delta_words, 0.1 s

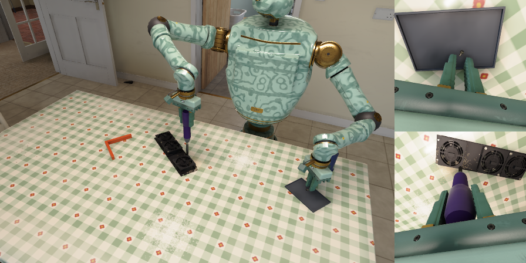R -39 615 930, 0 100 -1, -80 0 60, 37. L 457 795 747, 1 100 1, -23 0 97, 15. Base. Camera 821, 0 58 81, 100 -1 0

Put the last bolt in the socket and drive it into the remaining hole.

R up 1 tipaway 0 close 10 L right 0 tipaway 0 B500500500
